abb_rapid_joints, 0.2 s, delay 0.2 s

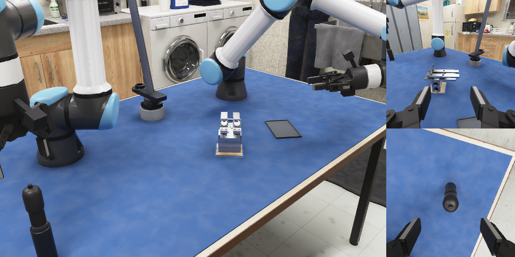R joints -43 -3 106 104 88 -58, 496 -632 262, 4 1 -100, 26 -97 0, 85. L joints -13 41 69 29 58 5, 567 268 220, -70 -70 -14, -71 70 0, 60. Camera 1119 -760 592, -68 59 -44, 66 75 -1
T_ROB_R: MoveAbsJ [-42.9,-3.3,106.1,104.1,88.1,-57.7], vmax, fine, tool0;
T_ROB_R: g_MoveTo 84.9;
T_ROB_L: MoveAbsJ [-12.9,40.7,69.2,29.5,58.1,5.2], vmax, fine, tool0;
T_ROB_L: g_MoveTo 59.9;

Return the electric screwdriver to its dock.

Stop;
